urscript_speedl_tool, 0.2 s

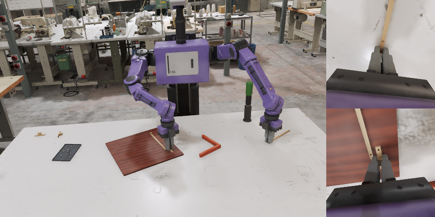R -24 775 1178, 0 100 0, 90 0 44, 11. L 477 786 1198, 0 100 0, 58 0 -82, 8. Base. Camera 1562, -3 43 90, 100 7 0

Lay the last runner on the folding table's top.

speedl(in_tool([0.000, 0.000, 0.000, 0.00, 0.00, 0.00]), a=5) # right
rq_move(255) # right
speedl(in_tool([0.001, 0.000, -0.035, 0.00, 0.00, 0.00]), a=5) # left
rq_move(255) # left
set_base([0.000, 0.000, 0.00])
